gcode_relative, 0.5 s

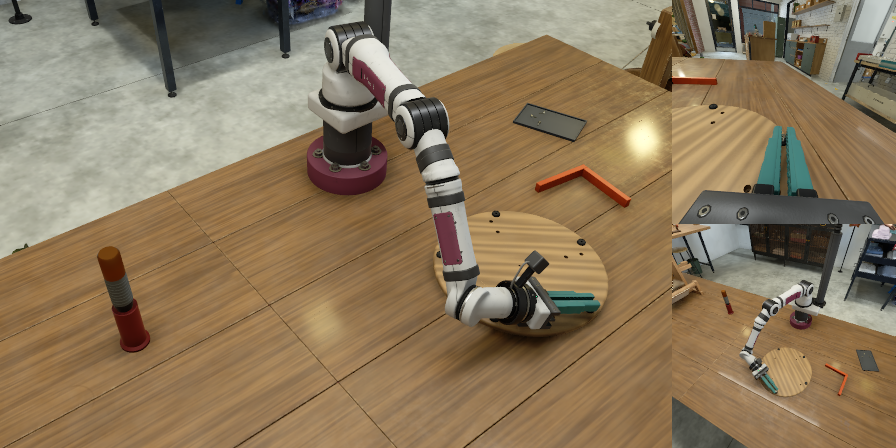R 561 75 34, 33 90 -30, 94 -34 0, 6. Camera 895 -709 867, -59 45 -67, 60 80 1

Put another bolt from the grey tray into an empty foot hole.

G91 G1 X0.0 Y0.0 Z-4.4 A0.0 B0.0 C0.0 S5.3
